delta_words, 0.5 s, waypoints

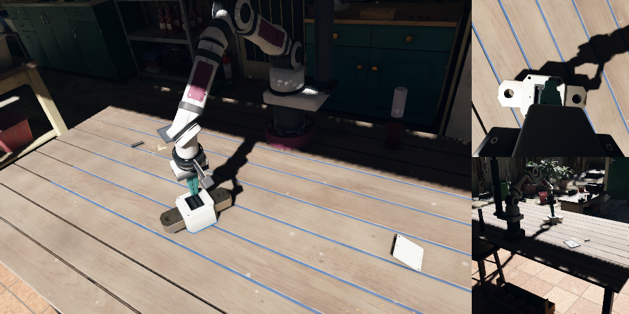R -194 574 660, -16 94 31, 89 -1 46, 0. Camera 650, -8 59 80, 99 14 0

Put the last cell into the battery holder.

R up 6 away 1 open 9
